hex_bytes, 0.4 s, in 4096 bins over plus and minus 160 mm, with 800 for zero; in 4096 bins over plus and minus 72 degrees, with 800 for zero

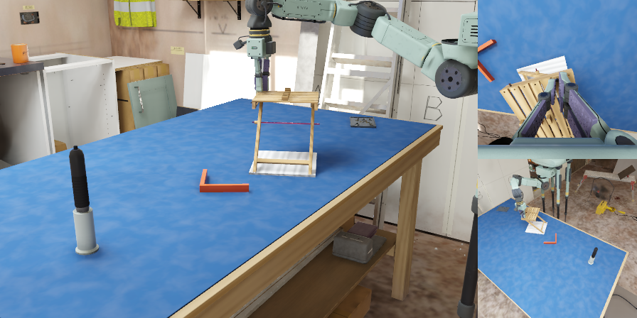R 64 303 1627, 2 100 -2, 42 1 91, 5. Base. Camera 529, 0 32 95, 100 1 0

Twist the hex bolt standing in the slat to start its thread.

8008027F97FB7F9800D52800800800
